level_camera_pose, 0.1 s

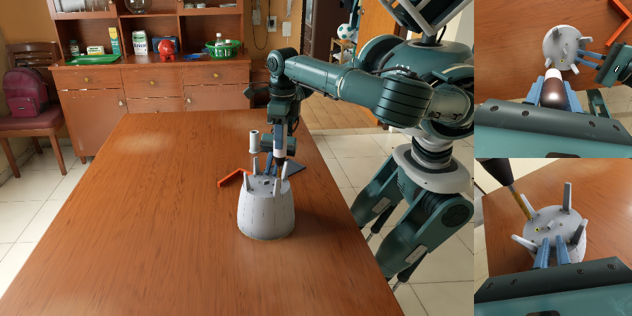R 91 560 931, -29 56 -77, -94 -1 35, 13. L 106 411 840, 1 100 0, 35 0 94, 36. Base. Camera 716, -1 48 88, 100 3 0
R523640483471556423406499535013 L526603460501600500535500594036 B500500500

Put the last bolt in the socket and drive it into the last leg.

R523641483471557423406500535013 L526603460501600500535500594000
